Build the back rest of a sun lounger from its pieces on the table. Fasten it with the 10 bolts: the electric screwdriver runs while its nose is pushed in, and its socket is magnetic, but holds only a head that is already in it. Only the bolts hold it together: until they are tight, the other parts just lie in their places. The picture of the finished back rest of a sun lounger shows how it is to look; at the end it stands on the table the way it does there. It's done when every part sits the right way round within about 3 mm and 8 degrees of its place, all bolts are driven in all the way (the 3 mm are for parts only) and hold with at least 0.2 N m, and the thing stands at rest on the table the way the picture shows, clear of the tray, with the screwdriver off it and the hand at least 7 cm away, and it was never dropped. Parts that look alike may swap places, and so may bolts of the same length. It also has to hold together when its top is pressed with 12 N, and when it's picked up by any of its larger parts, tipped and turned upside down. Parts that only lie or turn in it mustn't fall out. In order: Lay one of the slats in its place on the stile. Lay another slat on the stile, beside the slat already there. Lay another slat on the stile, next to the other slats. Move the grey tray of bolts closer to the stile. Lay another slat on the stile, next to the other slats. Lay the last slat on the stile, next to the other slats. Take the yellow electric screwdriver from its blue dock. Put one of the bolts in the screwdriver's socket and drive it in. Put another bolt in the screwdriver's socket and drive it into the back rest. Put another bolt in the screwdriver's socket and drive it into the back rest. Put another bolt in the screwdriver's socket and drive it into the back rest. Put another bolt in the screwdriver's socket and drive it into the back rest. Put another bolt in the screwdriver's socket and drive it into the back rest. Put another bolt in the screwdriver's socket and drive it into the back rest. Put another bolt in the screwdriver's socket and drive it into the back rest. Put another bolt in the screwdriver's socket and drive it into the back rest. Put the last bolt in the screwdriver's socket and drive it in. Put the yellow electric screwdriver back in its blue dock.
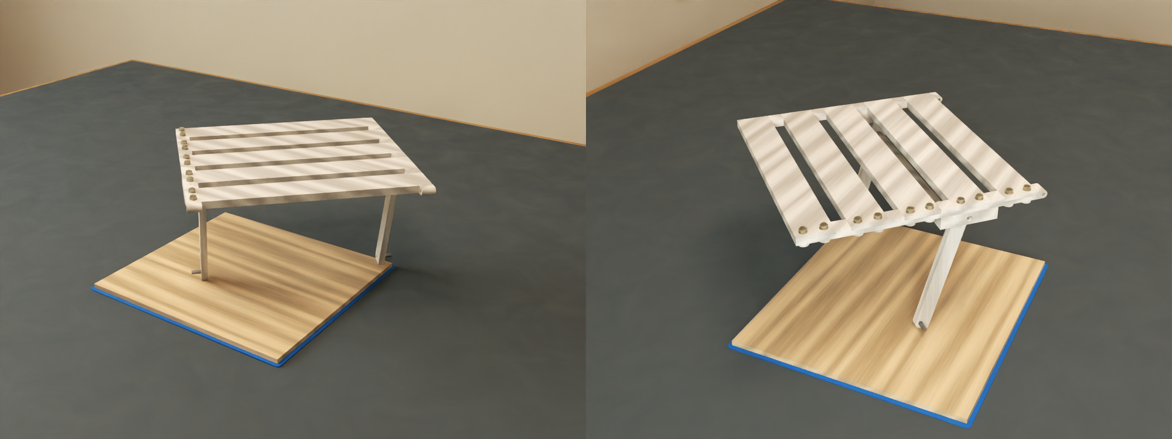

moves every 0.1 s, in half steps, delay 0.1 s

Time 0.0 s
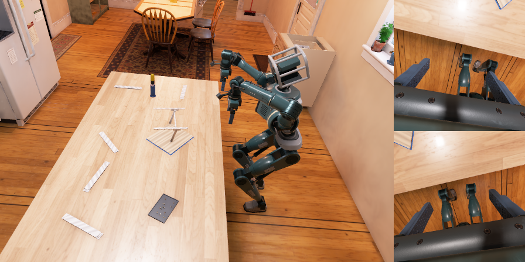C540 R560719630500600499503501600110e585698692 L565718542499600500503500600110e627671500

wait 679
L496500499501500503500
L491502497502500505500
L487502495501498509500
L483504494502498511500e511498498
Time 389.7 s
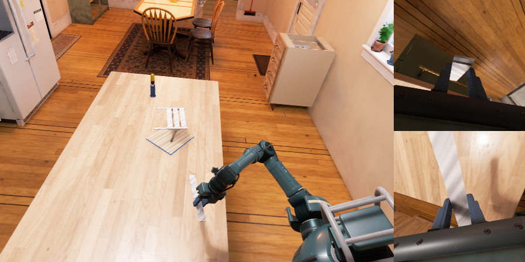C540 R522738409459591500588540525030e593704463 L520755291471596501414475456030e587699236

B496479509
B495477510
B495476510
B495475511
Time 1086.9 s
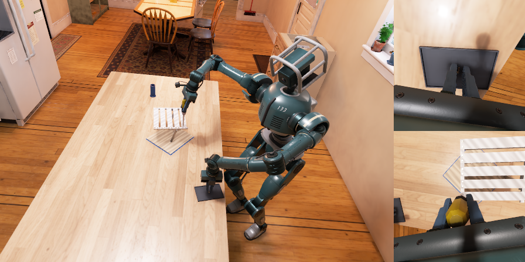C540 R498725563473596490467501595028e544682636 L541790470500600500600500506012e600699438

R500504500 L500508500
R502508501 L502514501
R502510501 L502516501
R500508500 L500514500
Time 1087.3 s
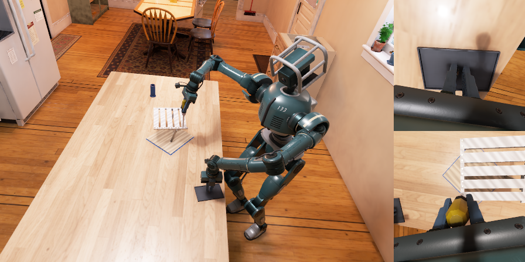C540 R498727563473596490467501595028e544682636 L541792470500600500600500506012e599700439

R500506500 L500508500
R500504500 L500506500
R500502500
hold
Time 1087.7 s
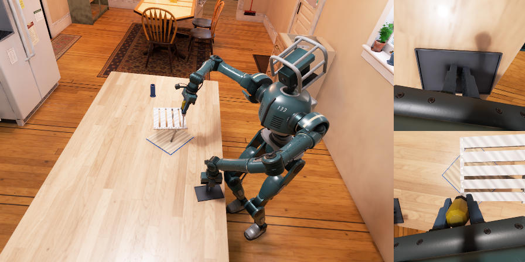C540 R498728563473596490467501595028e544682636 L541793470500600500600500506012e599701439

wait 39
L500502500500500500488
R502500501
hold
R502502501
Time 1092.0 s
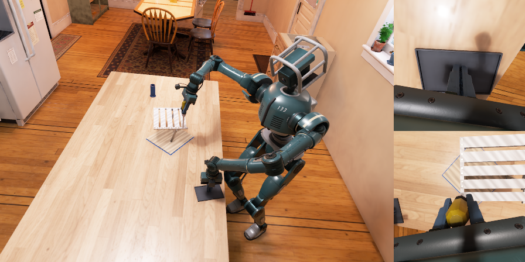C540 R498729563473596490467501595028e544683636 L541793470500600500600500506002e599701439

L500500500
R500504500
R500504500
R500504500
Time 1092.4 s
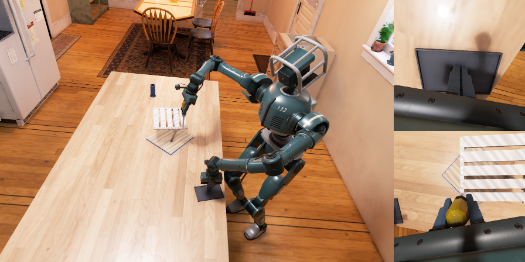C540 R498729563472596490467501595028e544683637 L541793470500600500600500506002e599701439

R500508500
R500510500
R498512499
hold
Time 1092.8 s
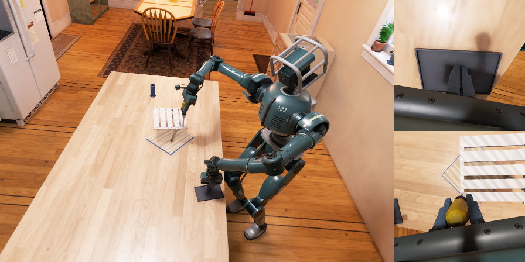C540 R498730563472596490467500595028e544683636 L541793470500600500600500506002e599701439

R500510500
R500510500
hold
hold
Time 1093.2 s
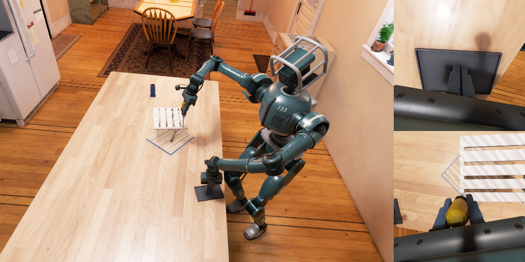C540 R498730563472596490467500595028e544683636 L541793470500600500600500506002e599701439

hold
hold
hold
hold
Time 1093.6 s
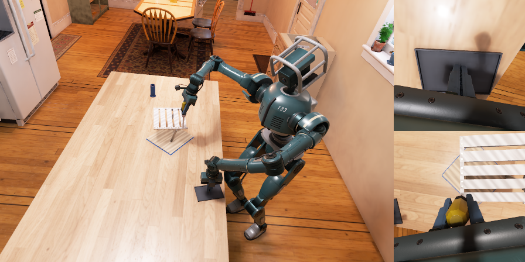C540 R498730563472596490467500595028e544683636 L541793470500600500600500506002e599701439

hold
hold
hold
hold
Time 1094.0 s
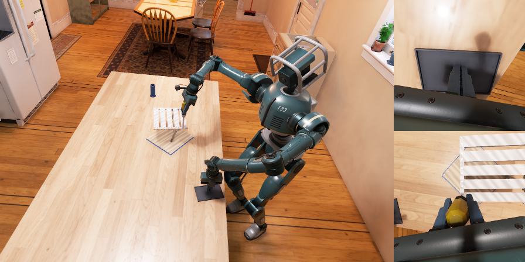C540 R498730563472596490467500595028e544683636 L541793470500600500600500506002e599701439

hold
hold
hold
hold
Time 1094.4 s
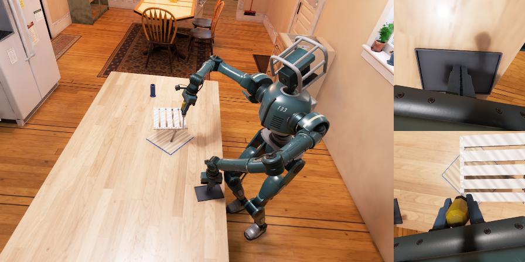C540 R498730563472596490467500594028e544683636 L541793470500600500600500506002e599701439

hold
hold
hold
hold
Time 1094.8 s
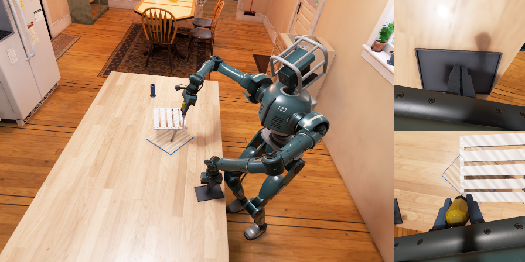C540 R498730563472596490467500594028e544683636 L541793470500600500600500506002e599701439

hold
hold
hold
hold
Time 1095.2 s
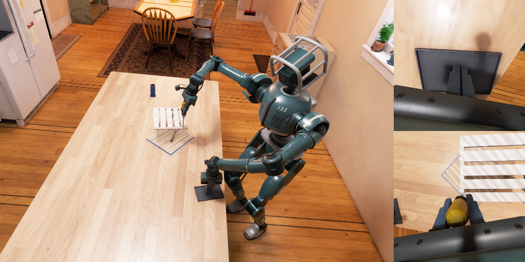C540 R498730563472596490467500594028e544683636 L541793470500600500600500506002e599701439

hold
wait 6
L500498500
L500490500
R500508500 L497478501502506501500
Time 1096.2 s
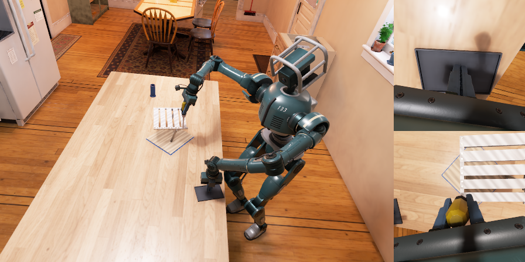C540 R498730563472596490467500595028e544683636 L541793470500600500600500505002e599701439

L497468503504518501500
R500510500 L495464507509532505500
L491464514512548509500
L484466520512558513500
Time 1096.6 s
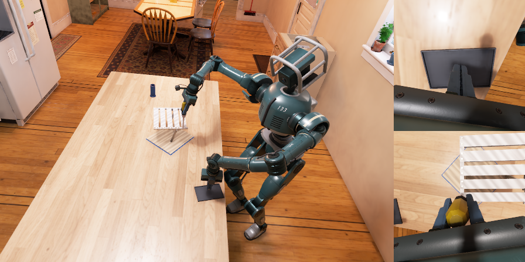C540 R498730563472596490467500594028e544683636 L541787470498600503600502492002e601698437

L479468524515564516500
R499510502 L477470530515566518500
L476474532512566521500
L474474537511566523500
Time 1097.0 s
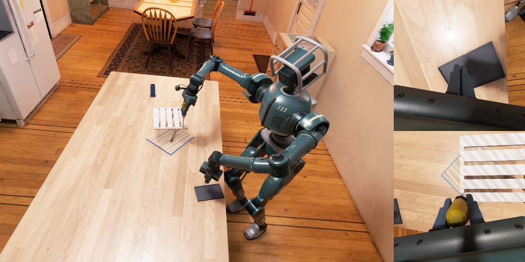C540 R498731563472596490467500594028e544683637 L537779476491598516584516449002e603698434

R500510500 L471476539510564525500
L471478539509564529500
R500510500 L471478540508564531500
L469478540507562532500
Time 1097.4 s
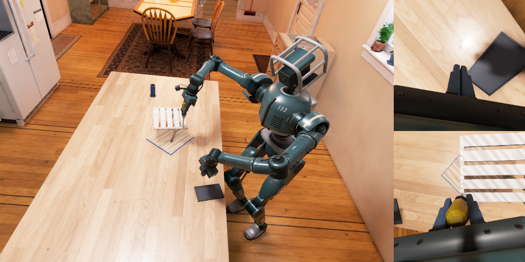C540 R498731563472596490467500594028e544683637 L530773485483593531539536415002e603702435

L469480540505560534500
R500510500501500498500 L468480542504560537500
L468480542503560539500
L471482540502558541500
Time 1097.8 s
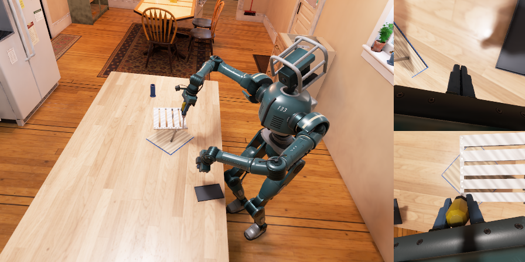C540 R498731563472596490467500594028e544683636 L524769493477588542495542409002e602705436

L471480539501556543500
L474480537501554545500
L474482537500554547500
L476482532498550546500
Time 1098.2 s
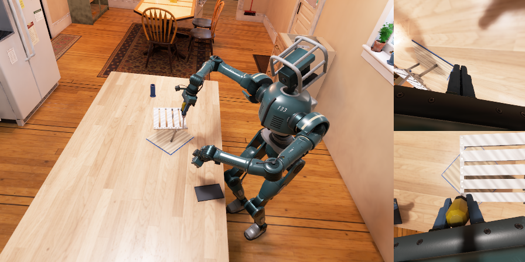C540 R498731563473596490467500594028e544683636 L517764502470578555440530426002e601712440

L480480527498546546500
L486480522498538540500
L491488514498526529500
L495494509498516518500
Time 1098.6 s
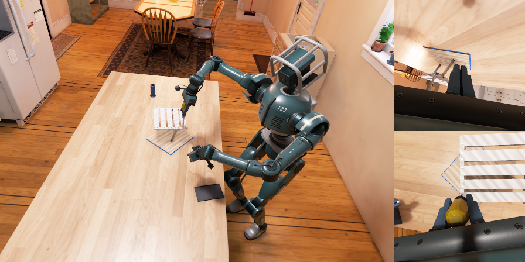C540 R498731563472596490467500594028e544683636 L514760507466569564416508447002e601715442

L497498503
hold
hold
hold
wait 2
